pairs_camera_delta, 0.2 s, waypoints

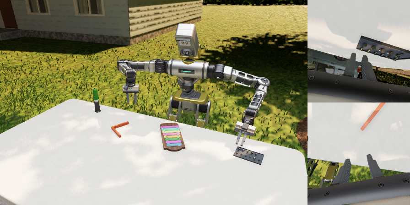R -156 -9 1611, 2 90 43, -100 -1 7, 40. L 501 236 1311, -47 81 -35, 84 29 -46, 16. Base. Camera 835, -2 -90 -43

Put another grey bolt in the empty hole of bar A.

R: position x=+0 y=+0 z=-1 | L: position x=+6 y=+9 z=+6 rotation rx=+0.4 ry=-1.3 rz=+0.4
